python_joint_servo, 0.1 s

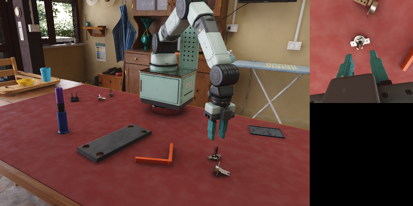R joints -45 56 7 84 -9 40 6, 361 394 861, -1 -1 -100, 76 -65 0, 34. Camera 1125 572 1240, -82 -47 -33, -51 86 2
arm.servo_j([-0.789, 0.985, 0.120, 1.474, -0.156, 0.696, 0.108])
arm.gripper.move(0.034)

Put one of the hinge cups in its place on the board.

arm.servo_j([-0.791, 0.991, 0.122, 1.463, -0.158, 0.698, 0.104])
